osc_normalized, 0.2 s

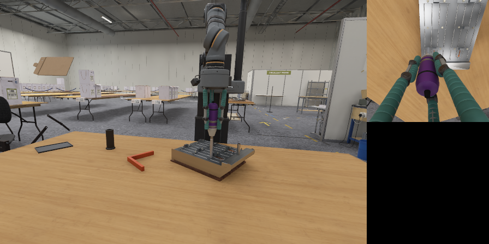R 645 18 953, -1 1 -100, -98 -20 1, 36. Base. Camera 1294 29 1086, -97 -18 -19, -19 98 2

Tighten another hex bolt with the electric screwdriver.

[-0.006, -0.001, 0.080, 0.000, 0.000, 0.000, 0.99, 0.000, 0.000, 0.000]
